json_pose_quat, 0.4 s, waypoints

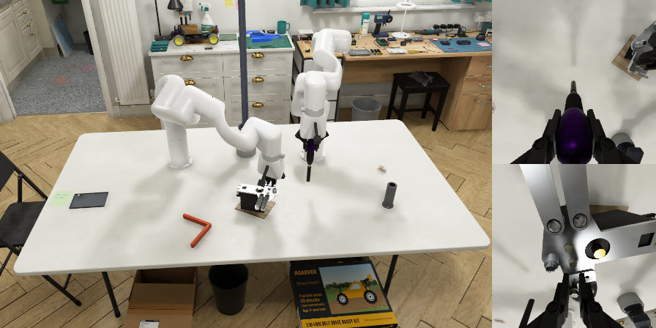R 422 79 903, -23 4 -97, -48 -87 8, 13. L 347 248 1013, 0 0 -100, 0 -100 0, 35. Camera 1769 -90 1938, -82 4 -58, 6 100 -2
{"right": {"position": [0.422, 0.079, 0.903], "rotation": [0.010, 0.960, -0.252, -0.119], "gripper": 0.013}, "left": {"position": [0.347, 0.248, 1.013], "rotation": [0.000, 1.000, 0.000, 0.001], "gripper": 0.035}}

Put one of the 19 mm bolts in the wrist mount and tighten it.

{"right": {"position": [0.422, 0.078, 0.901], "gripper": 0.000}, "left": {"position": [0.347, 0.248, 1.014], "gripper": 0.000}}
